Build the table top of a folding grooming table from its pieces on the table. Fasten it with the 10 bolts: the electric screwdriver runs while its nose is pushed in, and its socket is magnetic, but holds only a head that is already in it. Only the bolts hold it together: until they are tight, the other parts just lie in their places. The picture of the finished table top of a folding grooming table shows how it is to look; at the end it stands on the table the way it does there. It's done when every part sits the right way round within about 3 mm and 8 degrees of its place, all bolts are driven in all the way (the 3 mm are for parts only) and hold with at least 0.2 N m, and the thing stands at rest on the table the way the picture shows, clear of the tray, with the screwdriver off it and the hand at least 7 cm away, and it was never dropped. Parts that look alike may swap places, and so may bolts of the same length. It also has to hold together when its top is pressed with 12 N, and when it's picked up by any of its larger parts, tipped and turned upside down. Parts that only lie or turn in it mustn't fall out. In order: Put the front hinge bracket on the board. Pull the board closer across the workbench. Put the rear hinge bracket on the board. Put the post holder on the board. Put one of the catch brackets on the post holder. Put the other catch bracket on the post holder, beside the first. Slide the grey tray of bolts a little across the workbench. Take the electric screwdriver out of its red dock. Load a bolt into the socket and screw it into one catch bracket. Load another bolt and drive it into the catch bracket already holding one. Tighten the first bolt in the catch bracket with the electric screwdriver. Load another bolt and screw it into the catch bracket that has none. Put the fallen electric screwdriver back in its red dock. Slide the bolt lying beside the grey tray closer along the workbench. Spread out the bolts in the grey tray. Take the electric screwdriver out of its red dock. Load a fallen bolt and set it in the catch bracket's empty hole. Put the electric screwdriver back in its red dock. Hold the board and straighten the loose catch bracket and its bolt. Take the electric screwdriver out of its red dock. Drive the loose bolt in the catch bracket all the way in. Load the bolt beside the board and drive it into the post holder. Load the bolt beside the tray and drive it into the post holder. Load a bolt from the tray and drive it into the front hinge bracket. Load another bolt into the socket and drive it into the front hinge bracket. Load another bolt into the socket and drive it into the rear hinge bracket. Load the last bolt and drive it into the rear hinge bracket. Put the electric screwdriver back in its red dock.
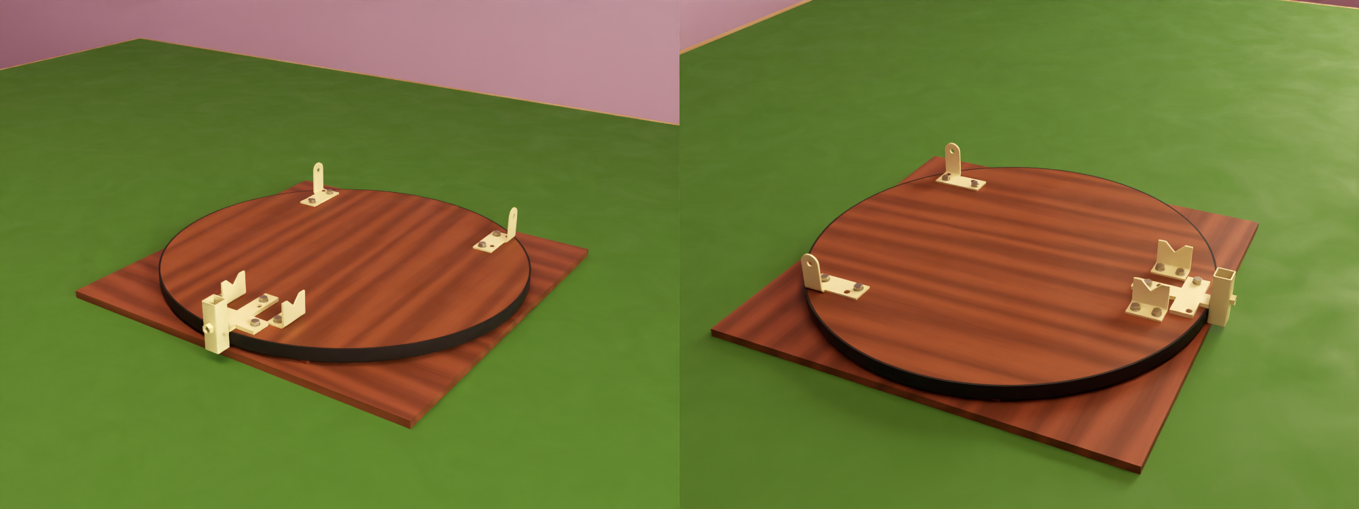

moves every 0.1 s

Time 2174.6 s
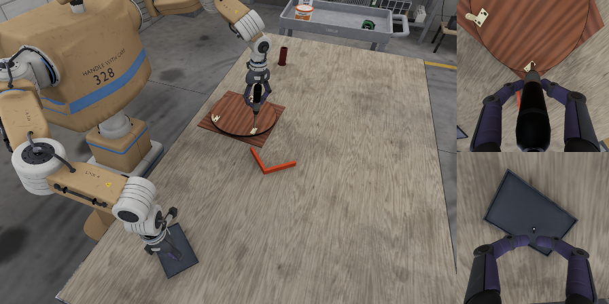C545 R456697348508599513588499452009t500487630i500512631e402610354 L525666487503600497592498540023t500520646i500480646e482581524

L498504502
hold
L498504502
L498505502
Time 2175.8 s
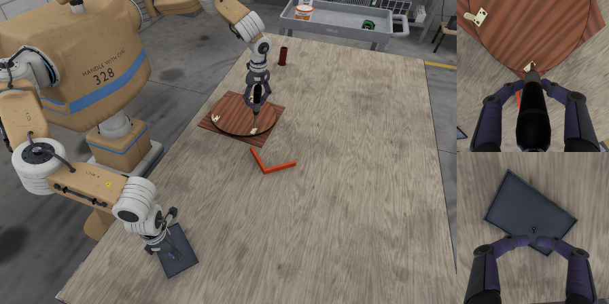C545 R456697348508599513588499452009t500487630i500512631e403610354 L525667487503600497592498540023t500520646i500480646e482582524

hold
L498505503
hold
L497506502
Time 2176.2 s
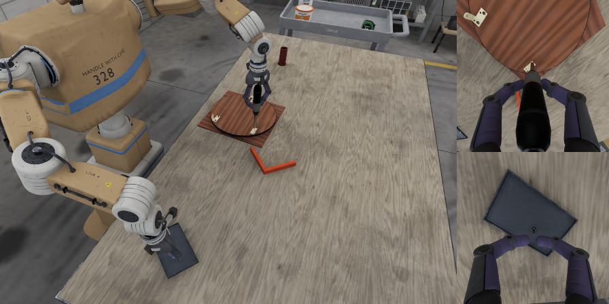C545 R456697348508599513588499452009t500487630i500512631e403610354 L525667487503600497592498540023t500520646i500480646e482582525

hold
L498506503
L498507503
hold
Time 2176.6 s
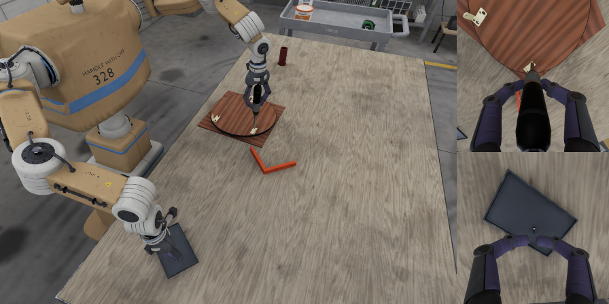C545 R456697348508599513588499452009t500487630i500512631e403610354 L525667487504600497592498540023t500520646i500480646e482582525

L498507503
hold
hold
hold
